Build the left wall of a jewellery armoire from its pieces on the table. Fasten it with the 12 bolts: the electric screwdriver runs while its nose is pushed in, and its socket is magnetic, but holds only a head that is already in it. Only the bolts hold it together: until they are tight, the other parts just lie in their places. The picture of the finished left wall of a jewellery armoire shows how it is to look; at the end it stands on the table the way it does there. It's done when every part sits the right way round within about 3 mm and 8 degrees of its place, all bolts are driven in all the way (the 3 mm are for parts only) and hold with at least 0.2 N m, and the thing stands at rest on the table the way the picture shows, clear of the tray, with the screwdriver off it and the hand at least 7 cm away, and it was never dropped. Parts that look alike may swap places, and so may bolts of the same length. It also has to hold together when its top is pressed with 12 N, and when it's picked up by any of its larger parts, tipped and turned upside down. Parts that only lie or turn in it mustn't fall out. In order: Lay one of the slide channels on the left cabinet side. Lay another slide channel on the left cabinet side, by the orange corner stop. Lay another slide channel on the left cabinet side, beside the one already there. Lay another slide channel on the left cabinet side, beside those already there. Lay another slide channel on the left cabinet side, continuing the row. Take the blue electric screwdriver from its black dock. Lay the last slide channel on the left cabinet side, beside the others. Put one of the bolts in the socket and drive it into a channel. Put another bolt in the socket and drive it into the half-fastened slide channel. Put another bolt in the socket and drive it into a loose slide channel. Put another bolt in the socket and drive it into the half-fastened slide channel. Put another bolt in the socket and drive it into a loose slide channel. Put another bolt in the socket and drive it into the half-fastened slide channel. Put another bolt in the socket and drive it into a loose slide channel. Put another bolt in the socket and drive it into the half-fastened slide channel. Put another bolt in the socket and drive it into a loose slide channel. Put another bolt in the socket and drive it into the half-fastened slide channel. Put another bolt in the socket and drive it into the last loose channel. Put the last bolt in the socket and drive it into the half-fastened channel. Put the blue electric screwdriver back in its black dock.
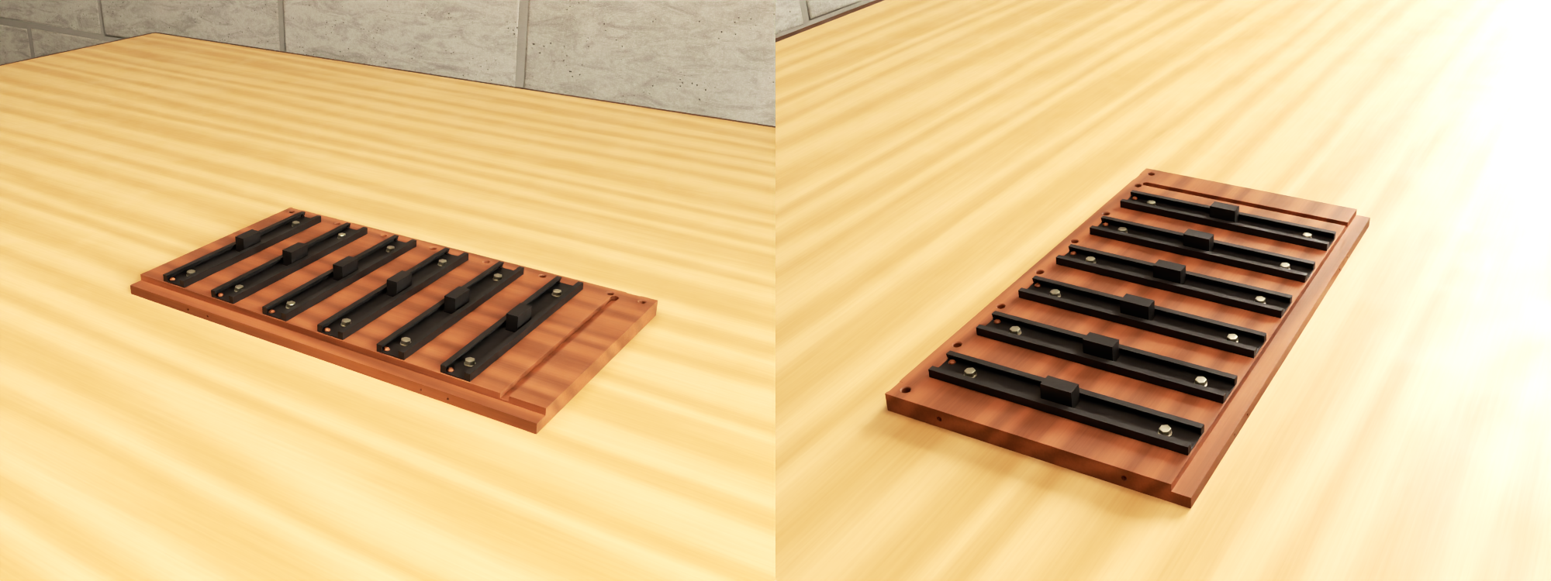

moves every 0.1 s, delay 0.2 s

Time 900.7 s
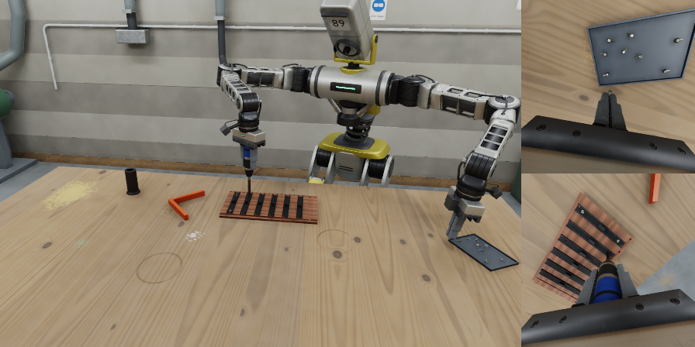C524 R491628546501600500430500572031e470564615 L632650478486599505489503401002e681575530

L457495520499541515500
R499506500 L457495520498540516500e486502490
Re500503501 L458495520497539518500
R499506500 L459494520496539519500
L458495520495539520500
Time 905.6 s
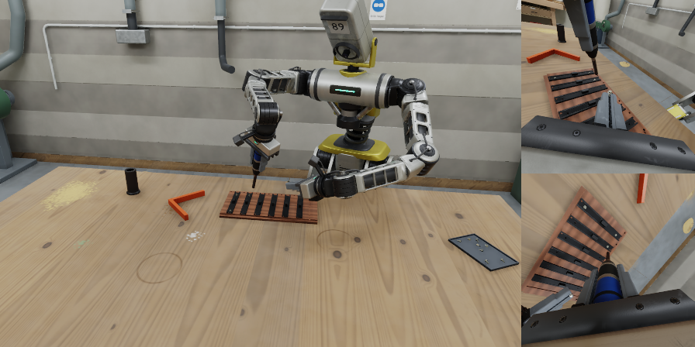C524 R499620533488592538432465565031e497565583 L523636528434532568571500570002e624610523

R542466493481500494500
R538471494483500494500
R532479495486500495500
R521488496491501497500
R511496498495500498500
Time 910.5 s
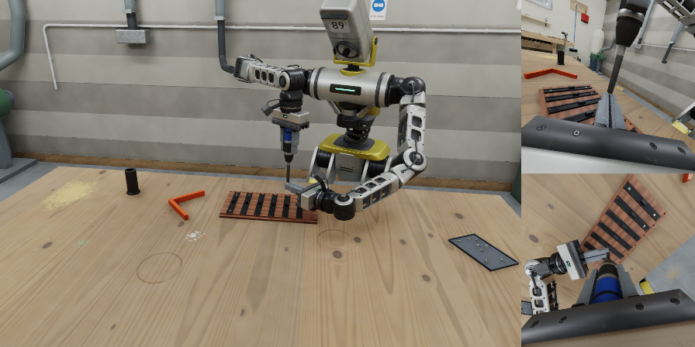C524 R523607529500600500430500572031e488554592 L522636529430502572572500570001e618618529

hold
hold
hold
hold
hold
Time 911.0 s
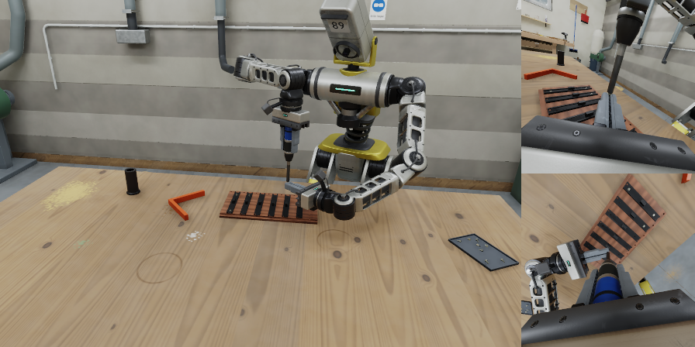C524 R523607529500600500430500572031e489554592 L522636529430502572572500570001e618618529

hold
hold
R501499500
R501498500
R501495500
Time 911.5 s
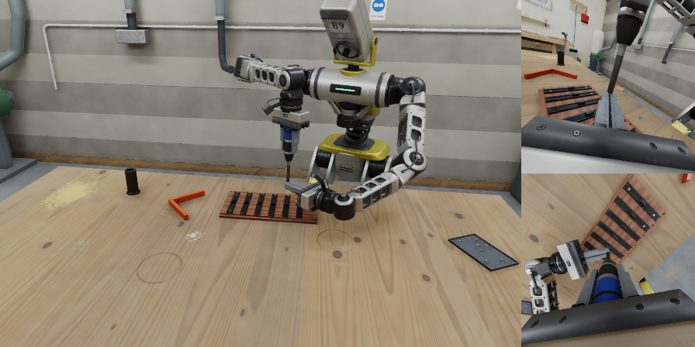C524 R523607529500600500430500572031e489554592 L522636529430502572572500570001e618618529

R502490501
R503488503
R503489504
R502493502
R501496501
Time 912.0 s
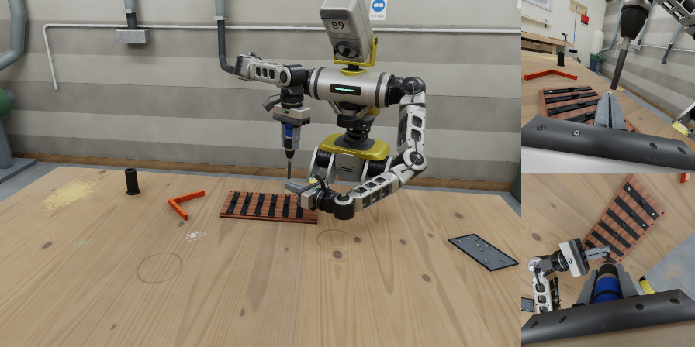C524 R523604529501600500430501572031e489553593 L522636529430502572572500570002e618618529

hold
hold
hold
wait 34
L500500500497500498500
R500499499 L501500499491500492500
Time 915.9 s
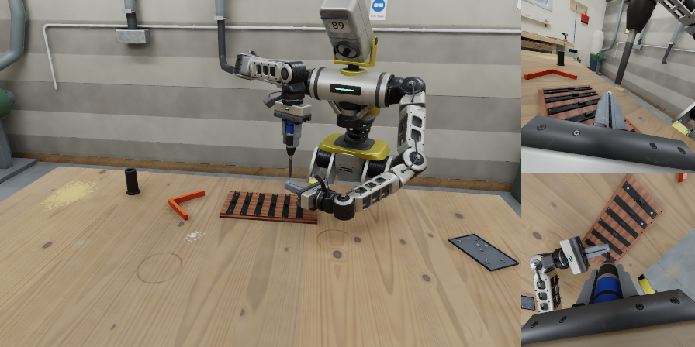C524 R524602530501600500430500572031e489552593 L522636529430502572572500570002e618618529

L502499498486500487500
L503499497485500485500
L502500498488500488500
L501500499493500493500
hold
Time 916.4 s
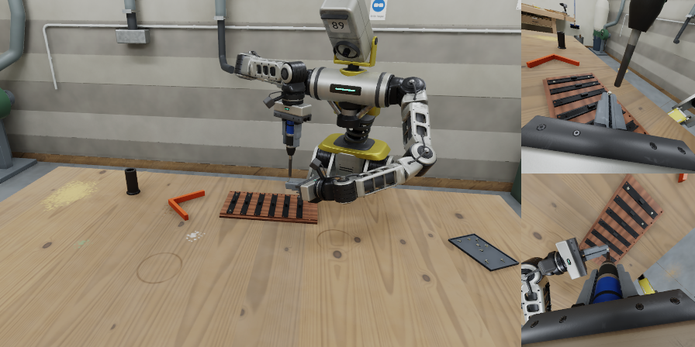C524 R524602530501600500430500572031e489552593 L523636528433528569572500570002e623612524

hold
hold
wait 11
R500500500
R499501500
R498502499
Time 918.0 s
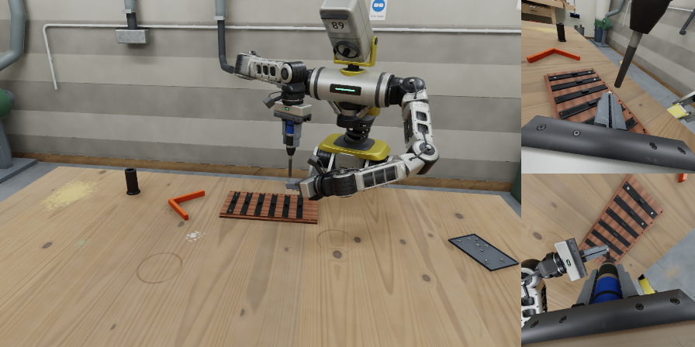C524 R524602530501600500430500572031e489552593 L523636528434533567571500570002e623609523

R497504498
R497505498
R498505498
R498504499
R499504500
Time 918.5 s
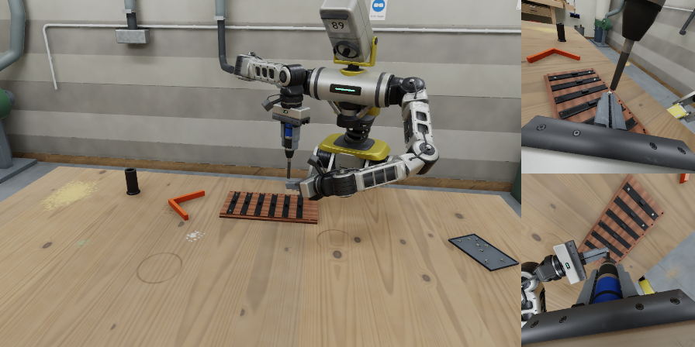C524 R523604529501600500430501572031e489553592 L523636528434533568572500570002e623609523

R500504500
R500503500
R500503500
R499504501
R499504500
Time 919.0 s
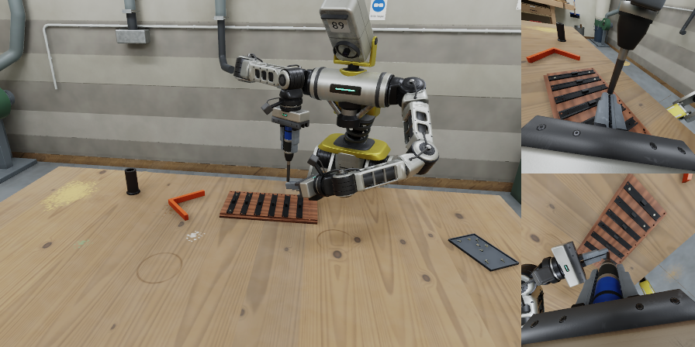C524 R523606529501600500430501572031e488554592 L523636528434533567571500570002e623609523

R499504500
R500505500 L500497500501500502500
L500496500503500503500
R500504500 L499496501506500506500
L498496502509500509500
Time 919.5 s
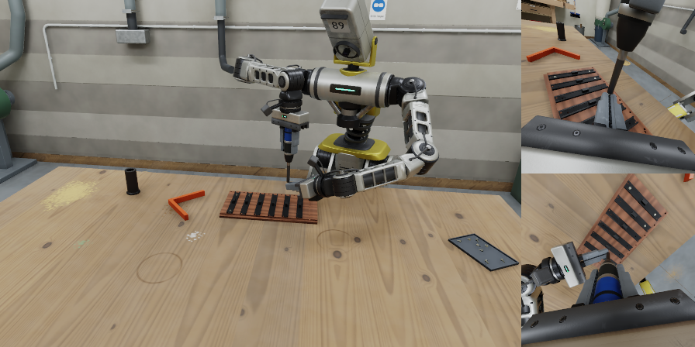C524 R523608529501600500430501572031e488555592 L523637528434533567571500570001e623609523

L499497502511500511500
L499497502512500512500
L498497502511500510500
L499497502508500507500
R500502500 L499497501504500505500
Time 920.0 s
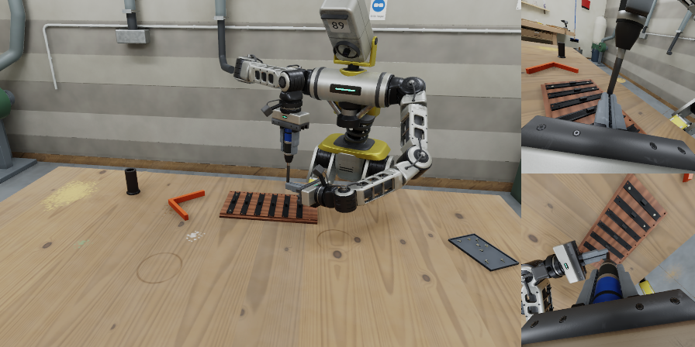C524 R522608529500600500430500571031e488555592 L522636529430510571571500570002e621615527

R500500500
R500499500 L499498501501500501500
R500498500
R500498500
hold
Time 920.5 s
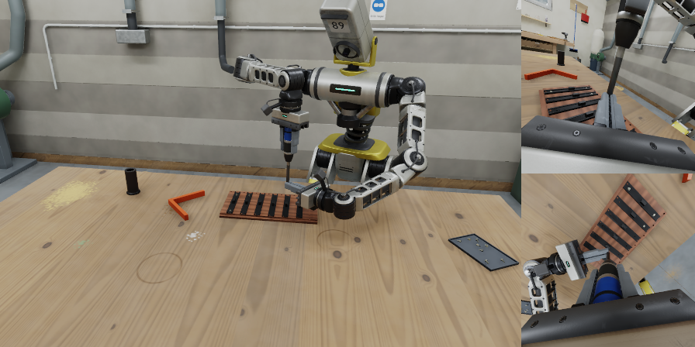C524 R522607529500600500430500572031e488555592 L522636529430503571571500570001e619618529

hold
hold
hold
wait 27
L500500500500500500514
L500500500500500500507
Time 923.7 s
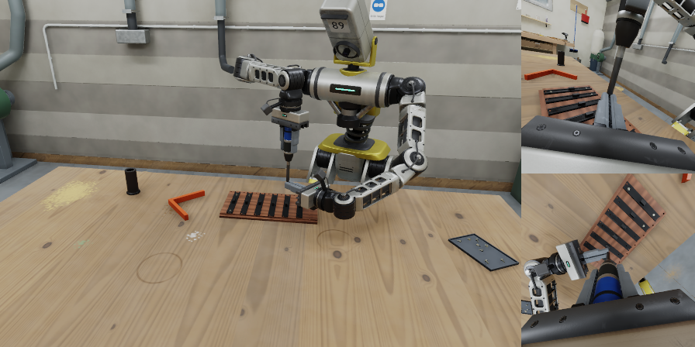C524 R522607529500600500430500572031e488554592 L522635529430502571571500570002e619618529

R500499500
hold
L501500500
R500498500 L503500497
R499497499 L508500493
R495498498 L515501487498501499500
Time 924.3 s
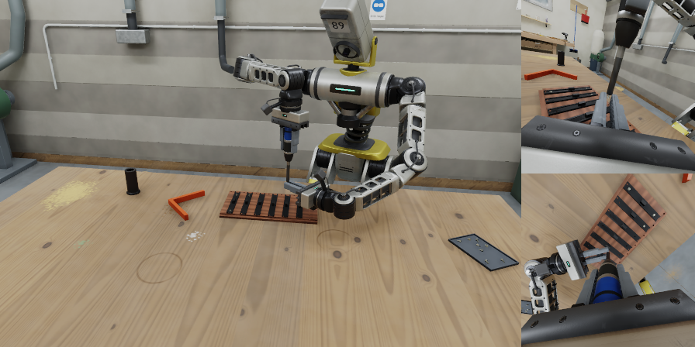C524 R522607529501600500430501572031e488554592 L522635529430502571571500570008e619618529

R489501497 L523502483496501497500
R478507494 L533504479492502495500
R468512491 L540506478488503493500
R460516489 L545507477484503491500
R456518488 L547507477483503490500
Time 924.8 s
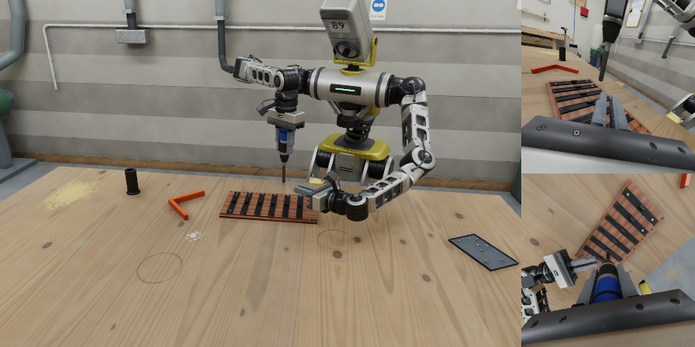C524 R517608527500600500430500572031e487555593 L532636522431509572572501569008e625615526

R455519487 L548507476483503489500e534477488
R458518488 L548507475483504489500
R465517490 L549507474483504489500
R474515492 L549507474482503490500
R485513496 L549508474482503490500
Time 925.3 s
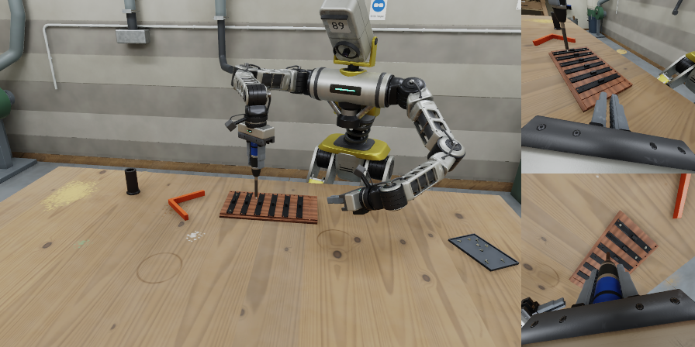C524 R495617521501600500430501572031e486563592 L557640510440543568577507563008e643605520

R493509498 L548507474483504489500
R498506499 L548507474483504489500
R500503500 L548506474483503489500
R501501500 L549506473483503489500
L549505473483504489500
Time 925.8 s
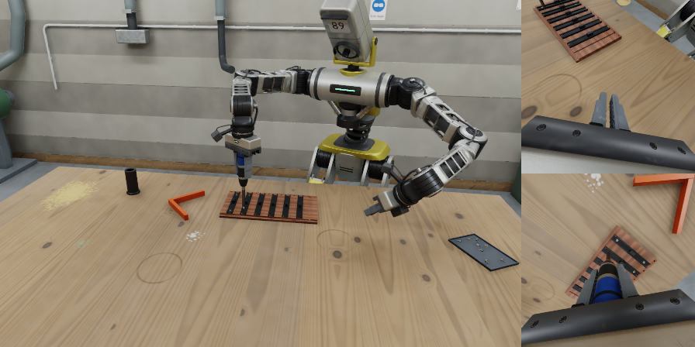C524 R487624518501600500430501572031e487567590 L583644496455573552582511555008e656596520

L550505473483504490500
R500499500 L550505473482503490500
L551505473482503489500
L550504473482503489500
L550504473483503489500
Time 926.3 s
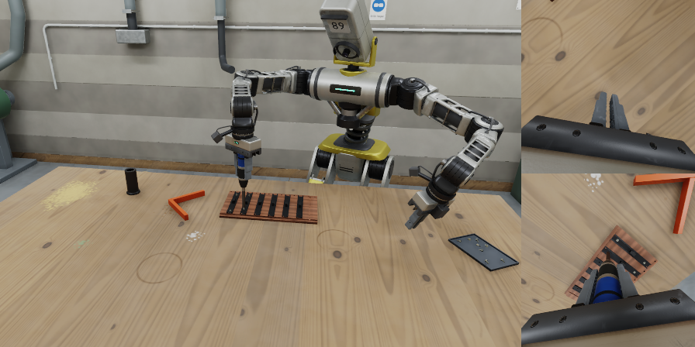C524 R487624518500600500430500572031e487567590 L610647482474593527588511547008e668589523

L550504472483503490500
L550503472483503490500
L550503472482503489500
L549503473482503489500
L547503474483503490500
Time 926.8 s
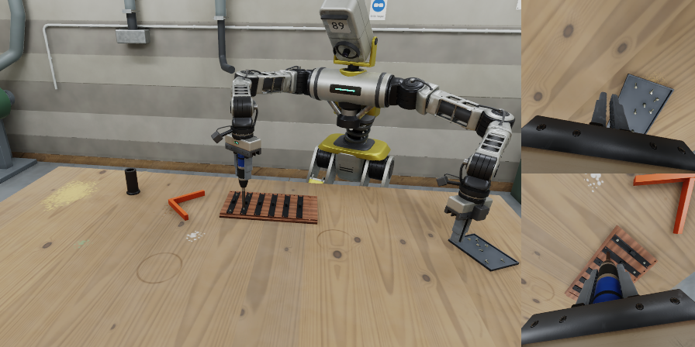C524 R487624518501600500430501572031e487567590 L637649467494600498592507539008e679585529

L540504478486502491500
L531505483489502493500
L518505490493501496500
L509505495
L502503498499500500500
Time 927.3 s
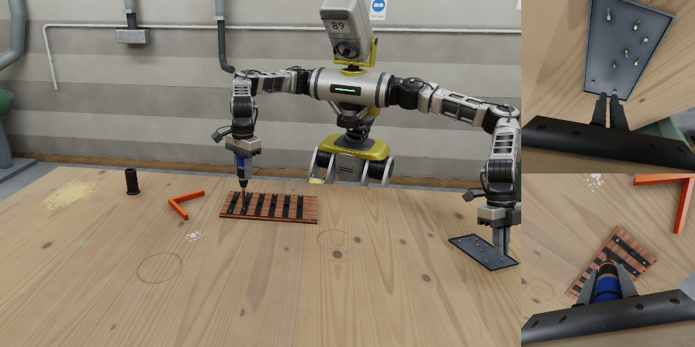C524 R487624518500600500430501572031e487567590 L659651455510595471594500533008e685583534

L500501500
hold
hold
hold
hold
